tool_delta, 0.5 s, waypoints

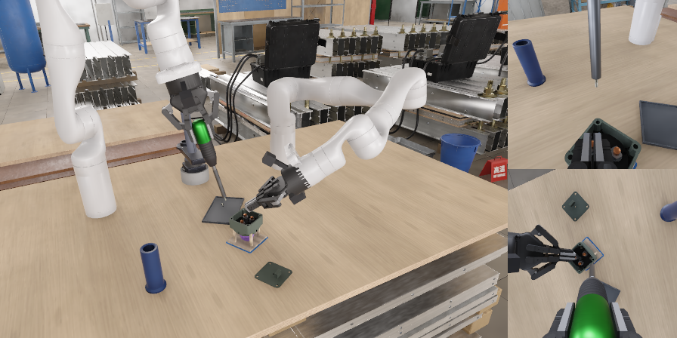R -132 284 813, 23 97 3, -95 23 -19, 32. L -15 483 816, -84 54 -1, -1 1 100, 2. Camera 605, -1 43 90, 100 3 0

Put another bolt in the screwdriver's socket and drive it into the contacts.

R472422548476500500468 L501500500500500500504
